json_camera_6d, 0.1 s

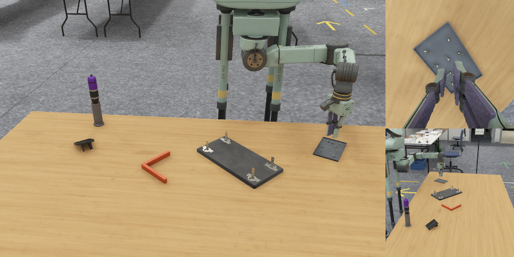R 546 14 1389, 1 87 50, -37 -46 80, 12. Base. Camera 788, -1 -87 -50
{"arm": {"position": [0.546, 0.014, 1.389], "rotation": [-0.927, 0.196, -0.320, -0.375, -0.461, 0.804], "gripper": 0.012}, "base": [0.000, 0.000, 0.000]}

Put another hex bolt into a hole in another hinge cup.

{"arm": {"position": [0.545, 0.023, 1.395], "rotation": [-0.785, 0.315, -0.533, -0.619, -0.384, 0.685], "gripper": 0.012}, "base": [0.000, 0.000, 0.000]}
